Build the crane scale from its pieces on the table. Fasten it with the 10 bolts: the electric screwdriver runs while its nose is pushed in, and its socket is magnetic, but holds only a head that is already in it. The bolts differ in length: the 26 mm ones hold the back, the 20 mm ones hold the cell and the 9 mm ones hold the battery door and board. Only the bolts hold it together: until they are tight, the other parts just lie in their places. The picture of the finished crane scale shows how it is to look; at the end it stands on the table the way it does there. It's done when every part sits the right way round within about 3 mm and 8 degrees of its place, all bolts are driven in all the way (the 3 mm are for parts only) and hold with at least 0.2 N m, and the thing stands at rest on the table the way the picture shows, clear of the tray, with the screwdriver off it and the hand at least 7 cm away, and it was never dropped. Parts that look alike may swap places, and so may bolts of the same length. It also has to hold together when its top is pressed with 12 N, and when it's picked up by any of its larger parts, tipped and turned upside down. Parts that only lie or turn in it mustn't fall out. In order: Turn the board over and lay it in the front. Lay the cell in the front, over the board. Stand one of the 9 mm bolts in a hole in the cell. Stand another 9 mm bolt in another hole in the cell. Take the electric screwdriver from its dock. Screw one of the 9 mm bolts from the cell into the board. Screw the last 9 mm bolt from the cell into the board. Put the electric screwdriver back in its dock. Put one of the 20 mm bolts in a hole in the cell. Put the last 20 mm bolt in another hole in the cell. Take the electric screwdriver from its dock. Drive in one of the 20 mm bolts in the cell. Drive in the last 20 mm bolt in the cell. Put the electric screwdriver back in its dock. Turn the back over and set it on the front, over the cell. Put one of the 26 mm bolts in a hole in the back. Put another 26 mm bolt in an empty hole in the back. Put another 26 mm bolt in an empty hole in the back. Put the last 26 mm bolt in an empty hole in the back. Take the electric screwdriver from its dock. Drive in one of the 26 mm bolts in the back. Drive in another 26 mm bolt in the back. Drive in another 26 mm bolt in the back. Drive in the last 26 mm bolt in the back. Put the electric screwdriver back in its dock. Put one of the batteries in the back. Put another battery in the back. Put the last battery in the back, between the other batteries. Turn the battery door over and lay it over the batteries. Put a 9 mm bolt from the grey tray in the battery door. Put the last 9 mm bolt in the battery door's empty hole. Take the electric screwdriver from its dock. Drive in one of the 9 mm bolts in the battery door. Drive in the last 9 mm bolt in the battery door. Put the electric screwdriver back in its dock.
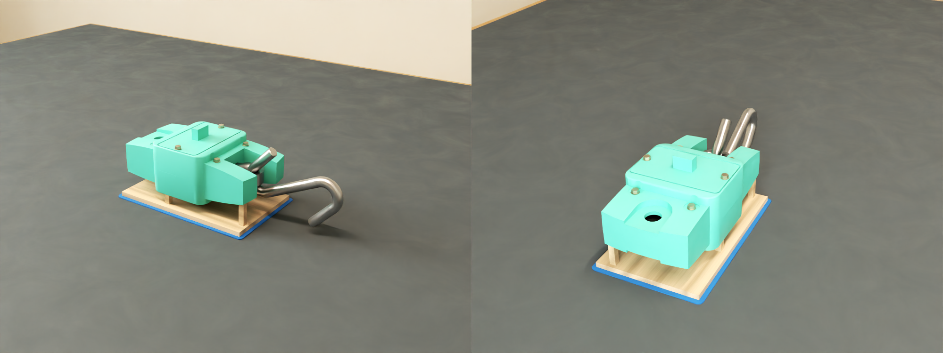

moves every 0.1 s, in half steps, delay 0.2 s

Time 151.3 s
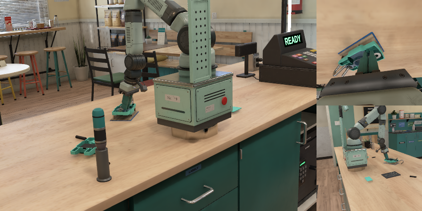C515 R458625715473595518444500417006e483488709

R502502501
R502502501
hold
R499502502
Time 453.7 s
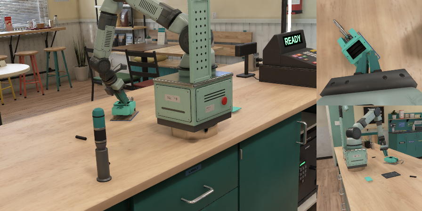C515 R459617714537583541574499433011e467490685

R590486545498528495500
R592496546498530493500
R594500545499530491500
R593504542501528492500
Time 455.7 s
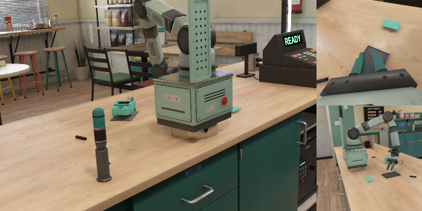C515 R547623754579561494494499400027e491512732

R502522501
R500514500
hold
hold
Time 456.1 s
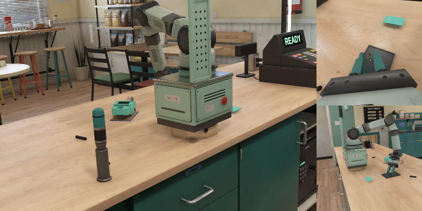C515 R552631755581559492489500401027e492519735

hold
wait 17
R500500500500500500486
hold
hold
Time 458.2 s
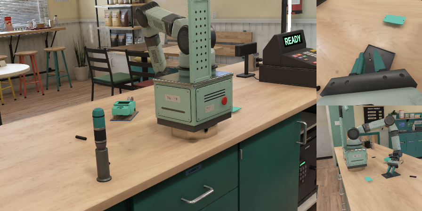C515 R552631755580559492490500401027e491520735

hold
R500502500
R502506501
R502508501
R499508502
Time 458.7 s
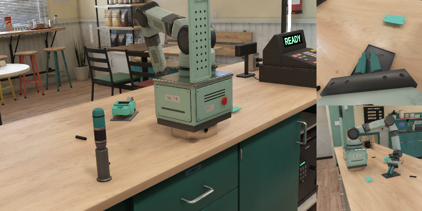C515 R552631755580559492490500401013e491520735

R499508502
R500508500
R500506500
R498504499
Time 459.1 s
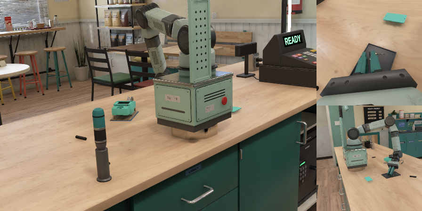C515 R552633756580559492490500401013e492522736

R498504499
R500506500
R500500500
hold
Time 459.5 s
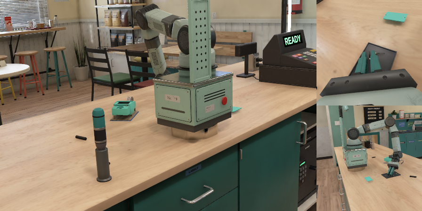C515 R552634756581559492490500401013e491523736

hold
hold
hold
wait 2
R500500500500500500487
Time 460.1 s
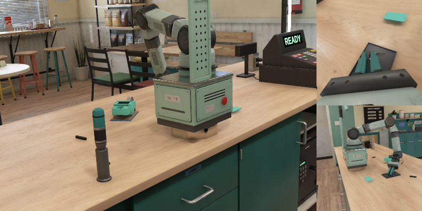C515 R552634756580559492490500401013e491523736

hold
hold
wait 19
R500496500
R500486500
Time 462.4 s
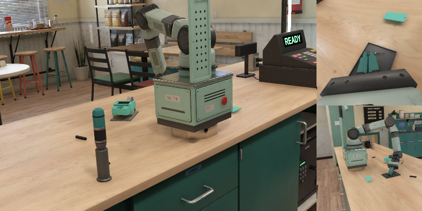C515 R552634756580559492490500401006e491523736

R494472500499498502500
R477458498493496508500
R461452496488496517500
R450458492482494525500
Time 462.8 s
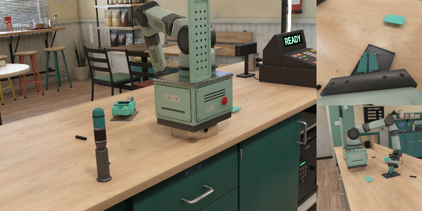C515 R551631755580559492490500400006e491519735

R443468488481492529500
R438474488480490531500
R437480486480490531500
R435480487480488531500
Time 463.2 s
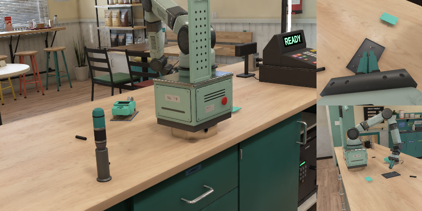C515 R541622754570571489497487401006e499504733

R435482487482488532500
R435484487484488532500
R435488487484488532500
R437490486484486532500
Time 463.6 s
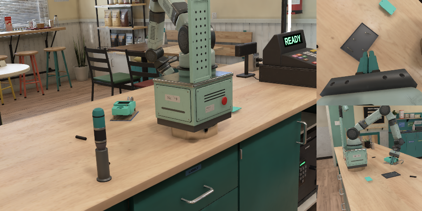C515 R525617751551584482512473404006e508494731

R435488487486486533500
R435488485488486534500
R435488485488486534500
R436488483488486534500
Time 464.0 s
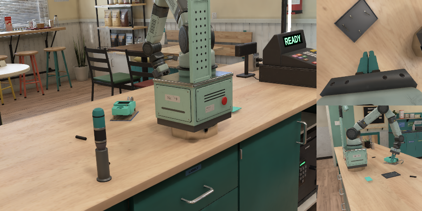C515 R511614748532592477528468410006e517489731

R438490484490486533500
R436490483490486535500
R434490482491486535500
R433490484494486534500
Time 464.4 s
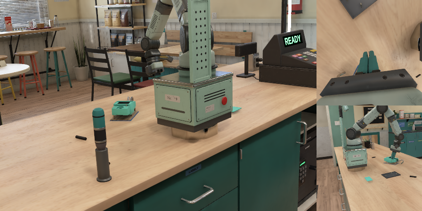C515 R497612744511595472546470417006e525488732

R431490484494484534500
R433492484493484536500
R435494485495486537500
R439498486497488533500
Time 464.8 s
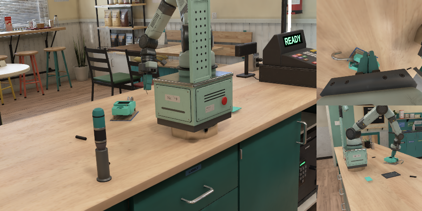C515 R483610740491594466562479424006e532490735

R445502487497488531500
R454508487499490527500
R461516490500492523500
R475528493499494515500
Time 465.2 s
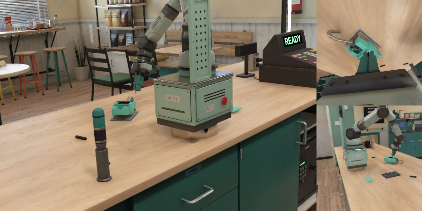C515 R470609737472588462572494431006e538497739

R488532498500498506500
R498528499
R500516500
R500508500
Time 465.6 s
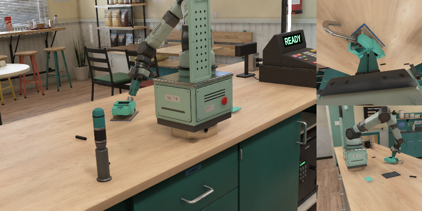C515 R466614736465585461575500434006e540505744

hold
hold
hold
hold
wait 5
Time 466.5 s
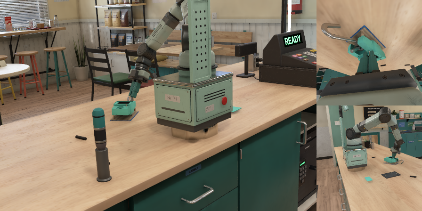C515 R466617736465585461575500433006e540507744

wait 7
R500502500
R500504500
R500506500
R500506500
R500504500
R498504499
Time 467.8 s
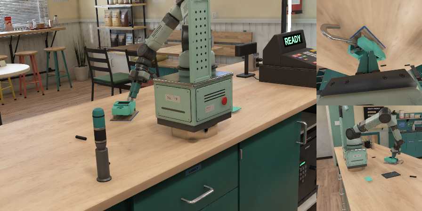C515 R466617736465585461575500433006e539507744

hold
R498502499
R501500498
hold
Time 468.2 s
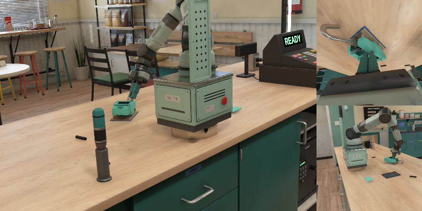C515 R465618736465585461575500433006e539508745

R502502501
hold
hold
R499502502
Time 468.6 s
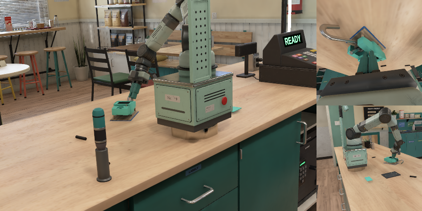C515 R466618736465585461575500433006e539507745

hold
R500502500
hold
R501502498
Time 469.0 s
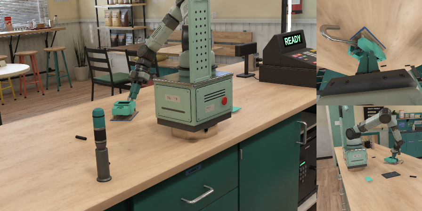C515 R466618736465585461575500433006e539508745

hold
R500502500
hold
hold
